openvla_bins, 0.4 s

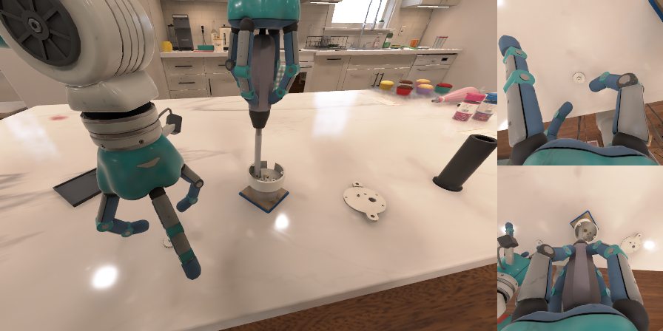R 16 -104 260, -1 81 58, 86 30 -41, 25, tips 0 -18 122, 20 0 123, 0 20 122, -18 0 122. L -119 75 254, -1 82 57, 77 -36 52, 38, tips 0 26 111, 93 0 111, 0 -25 111, -96 0 108. Base. Head -5 35. Camera 262, 0 -82 -58

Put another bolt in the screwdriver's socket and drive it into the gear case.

128 134 132 128 128 128 20 128 128 128 128 128 128 128 128 128 128 128 128 128 128 128 128 128 128 75 128 128 128 128 128 128 128 128 128 128 128 128 128 128 128 128 128
